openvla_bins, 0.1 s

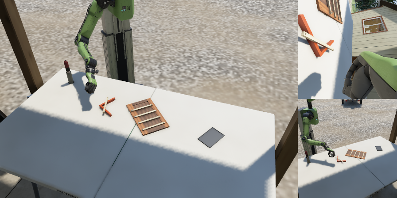R -423 -39 1714, -47 88 4, 67 39 -63, 0, tips 17 39 107, 19 52 108, 7 43 68, -10 41 60. Base. Camera 1197, -1 -76 -65

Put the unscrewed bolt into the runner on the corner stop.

129 128 128 128 128 128 0 128 128 128 128 128 128 128 128 128 128 128 128 127 128 126
